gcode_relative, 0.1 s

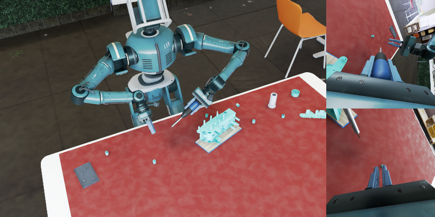R 410 -152 163, 61 14 -78, 76 -38 53, 10. L 420 60 244, 1 -80 -60, -66 -46 60, 35. Base. Camera 1618 -460 1454, -71 22 -67, 36 93 -7

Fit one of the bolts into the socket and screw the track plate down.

T1 G91 G1 X-4.0 Y-22.6 Z-1.9 A1.3 B2.7 C-3.1 S9.9
T2 G91 G1 X0.6 Y18.7 Z14.6 A6.6 B0.1 C0.0 S0.0
